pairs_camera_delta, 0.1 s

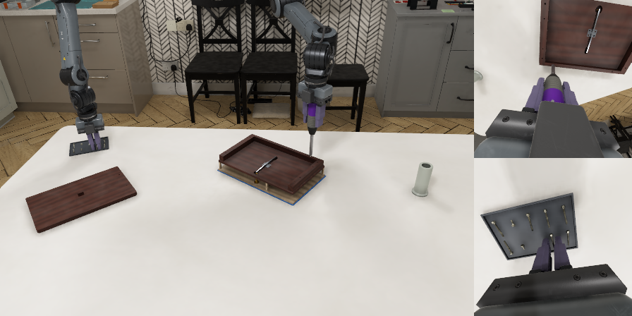R -546 -47 1594, 5 84 54, 96 -18 20, 12. L 240 -119 1296, 4 84 55, -71 -36 60, 35. Base. Camera 812, -5 -84 -54

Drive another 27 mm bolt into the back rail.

R: position x=+0 y=+0 z=+0 grip=-12 | L: position x=+1 y=+3 z=+3 rotation rx=-0.3 ry=+0.1 rz=-0.4 grip=-10
